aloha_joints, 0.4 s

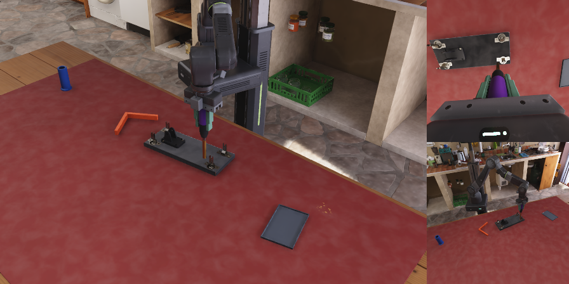R joints -65 49 62 1 70 37, 379 524 181, -1 0 -100, -46 89 1, 30. Torso joints 438. Base. Camera 933 1578 971, -40 -71 -59, -87 49 0
[-1.126, 0.849, 1.081, 0.010, 1.213, 0.649, 0.27, 0.438, 0.000, 0.000, 0.000]

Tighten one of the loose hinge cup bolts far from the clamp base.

[-1.153, 0.808, 1.194, -0.028, 1.086, 0.692, 0.00, 0.438, 0.000, 0.000, 0.000]
